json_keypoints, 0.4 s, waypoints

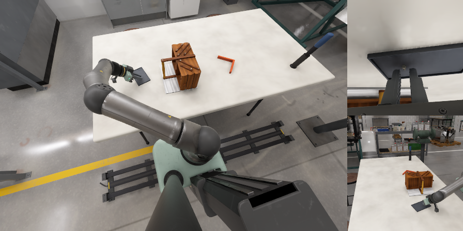R 607 203 26, 15 -65 -74, 98 22 0, 13. Base. Camera -11 134 662, 39 -11 -91, -28 -96 0
{"arm": {"points": [589.7, 281.3, 114.8, 591.1, 199.4, 25.6, 623.2, 206.7, 25.5]}, "base": [0.0, 0.0, 0.000]}

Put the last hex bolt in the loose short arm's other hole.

{"arm": {"points": [588.6, 281.2, 107.4, 590.7, 199.3, 18.2, 622.8, 206.8, 18.1]}}
